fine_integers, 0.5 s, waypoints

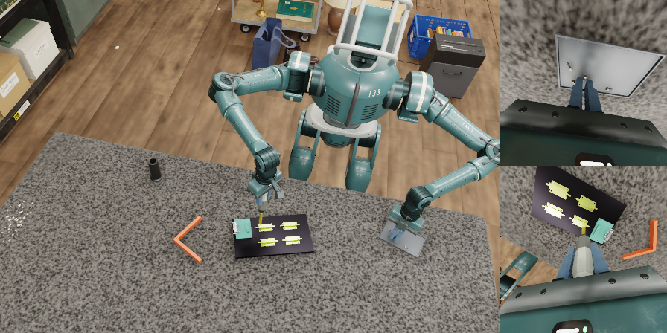R 497 -235 200, 0 0 -100, 83 -56 0, 27. L 420 253 19, 22 -10 -97, 39 92 0, 6. Base. Camera 1270 -137 1359, -61 -12 -79, -23 97 3
49661,-23511,20012,27762,14680,-86,2716,42009,25349,1890,5852,28467,-764,632,0,0,0

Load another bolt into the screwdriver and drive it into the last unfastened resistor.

49641,-23586,19778,27731,14784,31,19,42005,25292,1604,5736,28465,-628,816,0,-1,0
